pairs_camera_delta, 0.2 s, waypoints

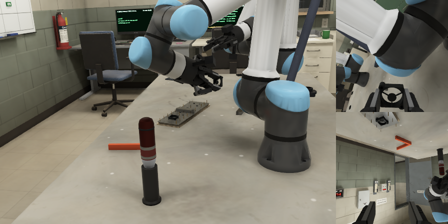R 177 -258 1345, -78 47 -41, 56 22 -80, 48. L 142 -97 1048, 77 22 60, 0 94 -34, 32. Camera 463, -5 -95 -31

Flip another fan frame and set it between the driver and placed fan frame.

R: position x=+0 y=-1 z=-6 rotation rx=+0.0 ry=-0.9 rz=+1.3 | L: position x=-7 y=-25 z=+45 rotation rx=+8.9 ry=+1.9 rz=-3.2 grip=-2
